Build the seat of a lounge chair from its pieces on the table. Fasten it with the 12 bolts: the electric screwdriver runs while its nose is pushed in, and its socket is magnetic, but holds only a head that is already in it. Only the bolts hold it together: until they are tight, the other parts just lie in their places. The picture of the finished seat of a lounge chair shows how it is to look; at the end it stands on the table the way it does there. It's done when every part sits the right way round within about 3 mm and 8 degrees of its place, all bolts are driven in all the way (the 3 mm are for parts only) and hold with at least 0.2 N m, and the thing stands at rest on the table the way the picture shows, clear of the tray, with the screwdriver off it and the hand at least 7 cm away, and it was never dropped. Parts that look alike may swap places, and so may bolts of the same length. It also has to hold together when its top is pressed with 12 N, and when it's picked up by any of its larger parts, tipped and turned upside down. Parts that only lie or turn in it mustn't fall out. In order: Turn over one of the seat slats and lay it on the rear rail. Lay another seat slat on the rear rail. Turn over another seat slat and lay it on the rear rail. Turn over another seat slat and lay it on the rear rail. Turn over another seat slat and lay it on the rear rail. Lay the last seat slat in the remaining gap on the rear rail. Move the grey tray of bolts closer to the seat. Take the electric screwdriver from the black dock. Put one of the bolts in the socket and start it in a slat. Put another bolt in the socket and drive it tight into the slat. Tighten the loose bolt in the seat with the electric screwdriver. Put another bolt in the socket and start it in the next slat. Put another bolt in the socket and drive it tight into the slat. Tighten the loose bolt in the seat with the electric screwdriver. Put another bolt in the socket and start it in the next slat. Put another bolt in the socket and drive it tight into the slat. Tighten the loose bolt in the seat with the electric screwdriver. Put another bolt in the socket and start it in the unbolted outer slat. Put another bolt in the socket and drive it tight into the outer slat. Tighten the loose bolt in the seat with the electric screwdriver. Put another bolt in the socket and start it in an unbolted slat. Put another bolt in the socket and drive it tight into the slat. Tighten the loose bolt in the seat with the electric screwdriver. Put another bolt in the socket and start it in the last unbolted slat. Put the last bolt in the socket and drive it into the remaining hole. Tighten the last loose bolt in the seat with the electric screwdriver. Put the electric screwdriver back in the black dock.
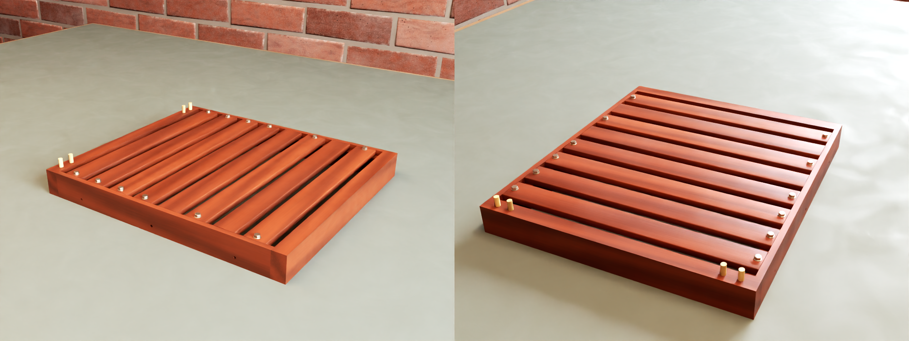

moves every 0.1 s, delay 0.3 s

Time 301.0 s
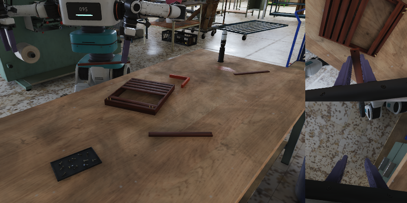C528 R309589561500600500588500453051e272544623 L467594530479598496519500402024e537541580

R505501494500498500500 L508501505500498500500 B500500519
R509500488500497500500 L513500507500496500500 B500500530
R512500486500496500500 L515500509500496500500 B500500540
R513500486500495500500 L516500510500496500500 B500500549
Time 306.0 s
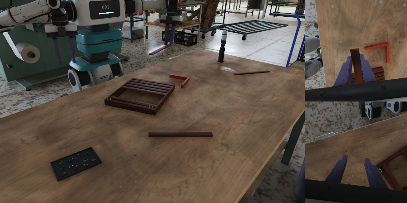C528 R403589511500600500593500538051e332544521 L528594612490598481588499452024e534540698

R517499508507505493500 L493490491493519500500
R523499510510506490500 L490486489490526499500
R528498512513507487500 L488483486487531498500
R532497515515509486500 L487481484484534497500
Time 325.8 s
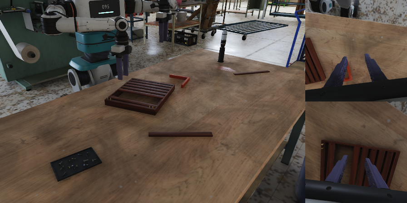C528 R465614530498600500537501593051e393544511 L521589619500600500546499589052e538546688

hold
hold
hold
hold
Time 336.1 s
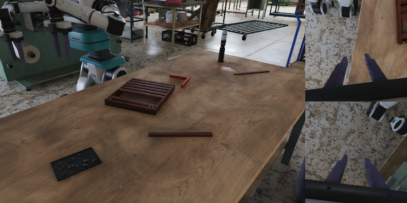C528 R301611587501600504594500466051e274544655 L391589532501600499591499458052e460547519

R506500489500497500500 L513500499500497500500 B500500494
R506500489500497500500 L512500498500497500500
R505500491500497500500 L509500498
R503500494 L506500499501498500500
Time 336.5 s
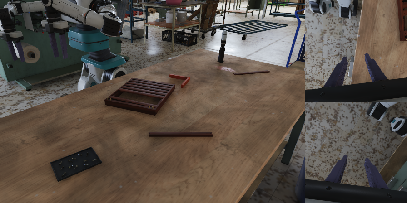C528 R299612589501600504593500464051e276544658 L388589532501600499590499456052e457547517

L503500500
hold
R501500499
hold
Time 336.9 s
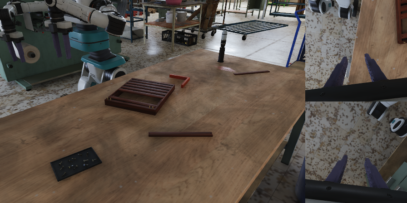C528 R301612585501600504594501467051e278544654 L392589532500600500591499459052e461546518

R500500500
hold
R500500500
hold
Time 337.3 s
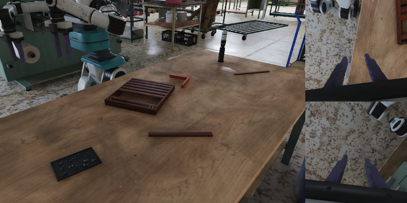C528 R302611585501600504594501467051e278544654 L392589532501600500591499459052e462546518

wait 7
B494500500
B484500500
B472500500
B461500500
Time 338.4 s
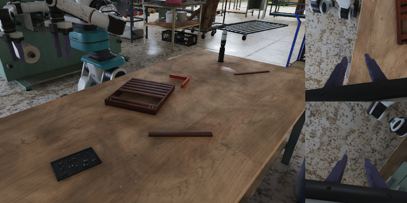C528 R302611585501600504594501467051e278544654 L392589532501600500591499459052e462546518

B452500500
B445500500
B440500500
B436500500
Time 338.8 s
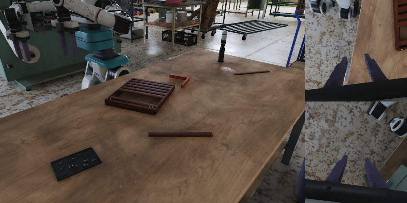C528 R309612593501600504594500467051e285544662 L400589539501600500591499459052e469546526

B435500500
B436500500
B438500500
B443500500
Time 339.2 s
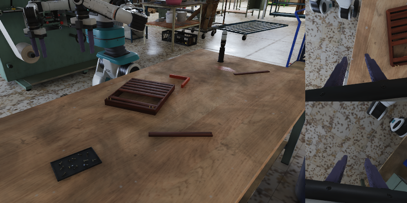C528 R328612611501600504594501467051e304544680 L418589558501600500591499459052e487546544

B450500500
B458500500
B467500500
B478500500
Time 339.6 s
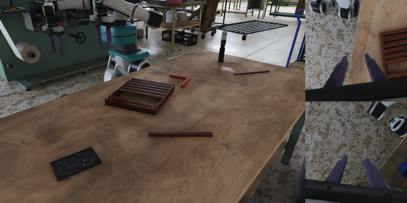C528 R347611631501600504594501467051e323544700 L438589578500600500591500459052e507546564

B490500500
R500501498 L500501499 B498500505
R502501494500499500500 L505501498500499500500 B501500517
R508500487500496500500 L514500498500496500500 B501500533
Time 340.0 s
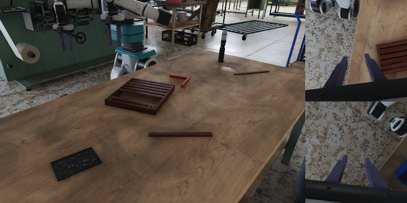C528 R357611641500600503594501467051e333544711 L448589588500600500591500459052e517546575

R513499482500494500500 L522500499500494500500 B500500547
R515500480500494500500 L524500500501494500500 B499500558
R514500482500495500500 L522500501500495500500 B499500566
R512500487500496500500 L517500502500496500500 B500500570
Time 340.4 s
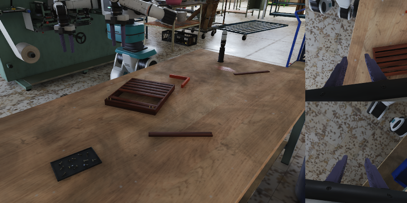C528 R362612634500600503597500475051e334544702 L457589588501600500594499466052e527546579

R508500492500497500500 L511500502500497500500 B500500569
L504500501 B500500564
R497500502499501500500 L497500500500501500500 B500500556
R492500506499502500500 L491500497500503499500 B500500546
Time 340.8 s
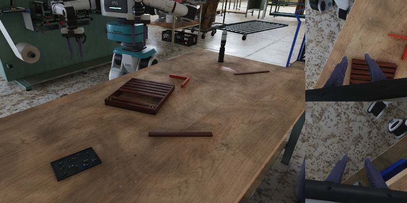C528 R384612610500600504600500502051e342544670 L487589591500600500600500493052e558543602

R486500508499504500500 L486500494501504499500 B500500532
R482500511500505500500 L481500492501505500500 B500500516
R479500513500506500500 L478500492500506500500
R481500513500506500500 L480500492499505500500
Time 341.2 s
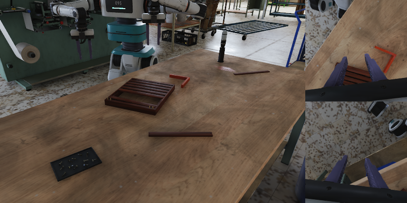C528 R400611599499600504598501519051e348544650 L505589598500600500600500509052e573544620

R487500509500504500500 L486499494499503500500
R494500504 L493500497500502500500
R498500501
R499500501501500500500
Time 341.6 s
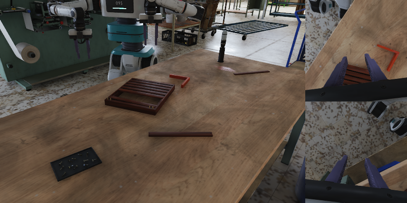C528 R396611601499600503599501514051e343544654 L501589596500600501600500505052e568546614

L499500500
hold
hold
hold
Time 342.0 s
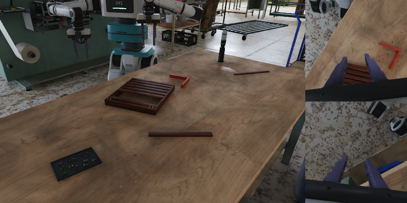C528 R393611603499600504599501512051e341544655 L498589594501600500600499503052e566547612

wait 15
L502500499
L505501497500498500500
L511503495500496500500
L518506493500494499500
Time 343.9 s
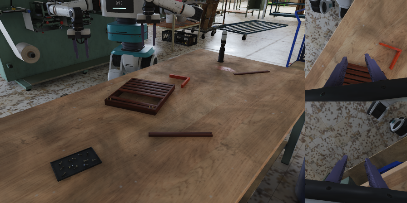C528 R393611603499600504599501512051e341544655 L498589594500600500600499503052e566547612

L526508491500491499500
L535510491500488498500
L540510493500487498500
L543510497500486498500
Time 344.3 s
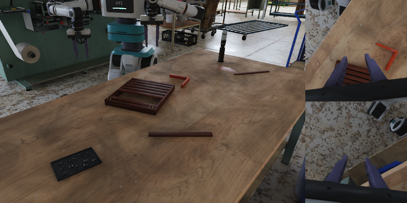C528 R393611603499600504599501512051e341544655 L502590592501600500600499508052e569546615

L544511501500486498500
L545511505500486498500
L544511509499485498500
L543511511499485498500
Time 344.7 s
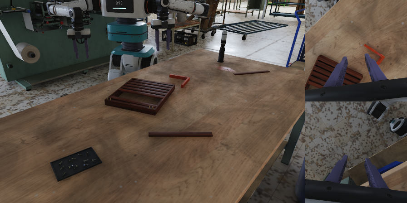C528 R393611603499600504599501512051e341544655 L522595590504600501595496530052e579544628

L543512511500485498500
L543512511500485498500
L544512510499485498500e505486534
L545512508499484497500
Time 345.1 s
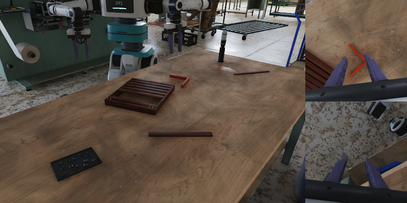C528 R393611603499600504599501512051e341544655 L541600594506600502586494550052e587536646

L546512506499484497500
L546512504499484498500
L546511503499485498500
L547512503499485497500
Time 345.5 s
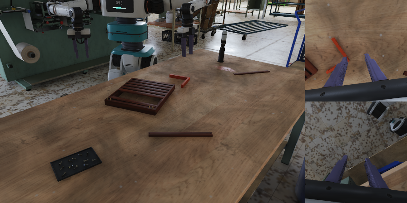C528 R393611603499600504599501512051e341544655 L560606598508600503571492569052e589529661

L547512502498484497500e499498509
L546512502498484497500
L546512502498484497500
L547512502498484497500
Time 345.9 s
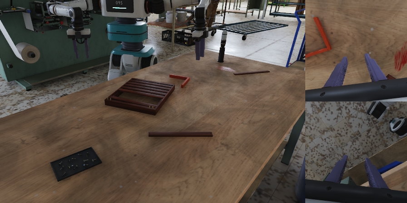C528 R393611603499600504599501512051e341544655 L581611599511599503553491584052e589525668

L547512502498485497500
L547512502498485497500e501506496
L547512503498484497500
L547513503498484497500
